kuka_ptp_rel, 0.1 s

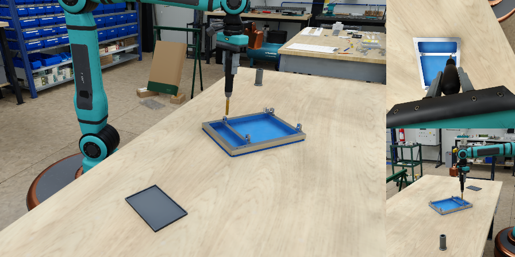R joints -8 -4 100 0 85 -47, 607 76 241, -1 -1 -100, -83 56 0, 35. Base. Camera 826 -944 518, -30 85 -44, 94 33 0

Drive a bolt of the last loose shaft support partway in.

PTP_REL {A1 -0.02, A2 -0.06, A3 0.34, A4 0.00, A5 -0.27, A6 0.02}
GRIP(0.0)
